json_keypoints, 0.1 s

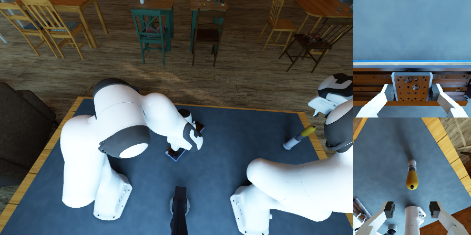R 405 -673 302, 0 0 -100, -67 -74 0, 58. L 352 -1 43, -4 -6 -100, -83 56 0, 56. Camera -87 7 904, 58 5 -81, 9 -100 0
{"right": {"points": [405.4, -673.5, 422.3, 431.3, -644.3, 302.3, 379.0, -702.1, 302.3]}, "left": {"points": [356.8, 6.3, 162.3, 320.9, 20.4, 42.4, 383.9, -22.6, 42.7]}}

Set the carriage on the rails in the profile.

{"right": {"points": [405.2, -673.6, 422.3, 431.2, -644.4, 302.4, 378.8, -702.1, 302.3]}, "left": {"points": [357.7, 7.4, 161.3, 325.9, 18.6, 41.4, 380.7, -18.7, 41.7]}}
